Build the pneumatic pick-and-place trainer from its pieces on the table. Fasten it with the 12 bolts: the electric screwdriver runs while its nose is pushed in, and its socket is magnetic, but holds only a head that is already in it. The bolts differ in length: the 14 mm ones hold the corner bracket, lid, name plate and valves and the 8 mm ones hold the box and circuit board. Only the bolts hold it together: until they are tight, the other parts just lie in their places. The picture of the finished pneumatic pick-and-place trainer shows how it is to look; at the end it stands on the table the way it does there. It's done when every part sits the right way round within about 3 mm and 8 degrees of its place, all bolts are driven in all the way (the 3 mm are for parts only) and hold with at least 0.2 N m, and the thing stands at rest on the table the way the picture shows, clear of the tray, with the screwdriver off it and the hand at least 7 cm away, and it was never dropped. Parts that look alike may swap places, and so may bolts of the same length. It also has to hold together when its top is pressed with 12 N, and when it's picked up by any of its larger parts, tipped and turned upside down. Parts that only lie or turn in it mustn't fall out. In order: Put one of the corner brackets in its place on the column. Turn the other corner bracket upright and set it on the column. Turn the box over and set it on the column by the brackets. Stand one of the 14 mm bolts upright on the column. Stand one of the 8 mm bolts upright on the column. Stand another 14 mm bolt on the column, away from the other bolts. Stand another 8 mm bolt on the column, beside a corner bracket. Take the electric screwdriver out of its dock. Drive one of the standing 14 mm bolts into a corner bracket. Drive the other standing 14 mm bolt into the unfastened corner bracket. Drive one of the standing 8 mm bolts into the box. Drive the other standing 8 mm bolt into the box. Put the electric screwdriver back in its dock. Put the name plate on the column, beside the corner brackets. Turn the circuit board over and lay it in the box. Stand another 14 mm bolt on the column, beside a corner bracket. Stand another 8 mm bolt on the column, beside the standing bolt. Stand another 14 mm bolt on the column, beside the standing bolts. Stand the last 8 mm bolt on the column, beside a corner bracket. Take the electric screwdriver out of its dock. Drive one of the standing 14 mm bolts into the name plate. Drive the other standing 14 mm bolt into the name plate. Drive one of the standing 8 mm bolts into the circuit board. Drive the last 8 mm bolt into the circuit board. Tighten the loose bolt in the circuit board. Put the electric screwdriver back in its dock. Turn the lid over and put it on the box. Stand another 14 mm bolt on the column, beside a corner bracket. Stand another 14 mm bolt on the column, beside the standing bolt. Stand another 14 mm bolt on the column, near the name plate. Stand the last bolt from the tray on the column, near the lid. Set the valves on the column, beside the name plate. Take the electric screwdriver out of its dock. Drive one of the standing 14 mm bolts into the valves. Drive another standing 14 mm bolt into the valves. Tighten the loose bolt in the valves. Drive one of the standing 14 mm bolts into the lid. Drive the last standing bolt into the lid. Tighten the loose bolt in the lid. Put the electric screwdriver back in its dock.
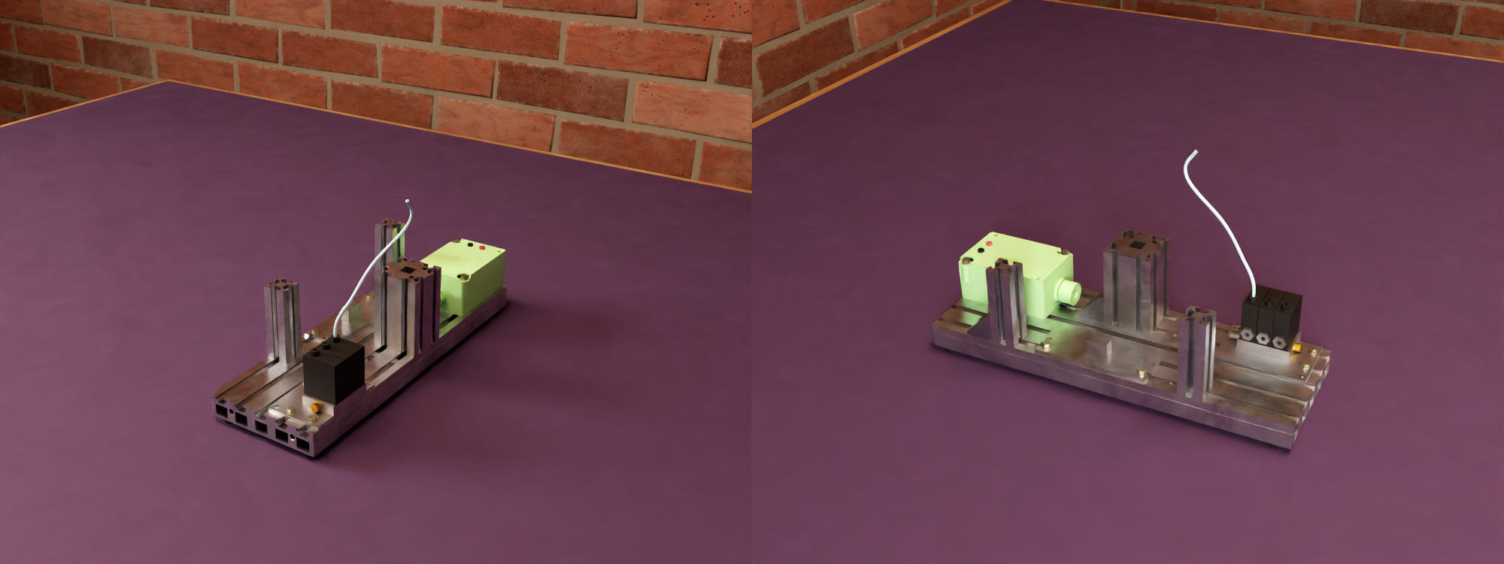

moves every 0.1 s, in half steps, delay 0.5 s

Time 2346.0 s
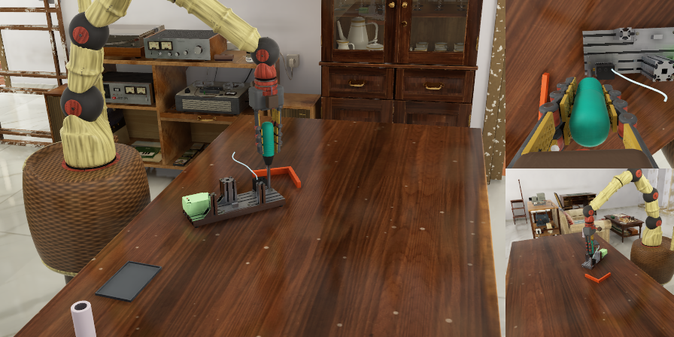C523 R505663673500600499409500458036e416539690

R496508499
hold
R496508499
hold
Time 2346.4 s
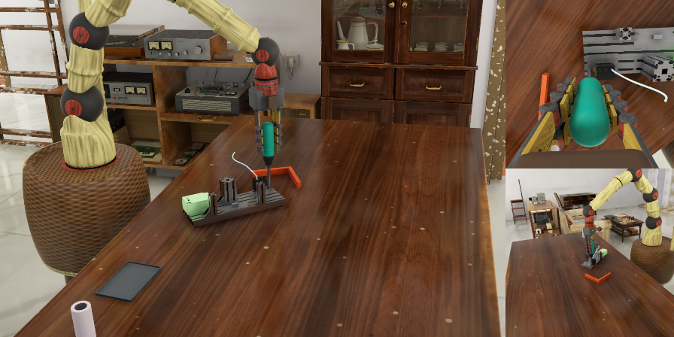C523 R505663673500600499409500458036e416539690

hold
hold
hold
hold
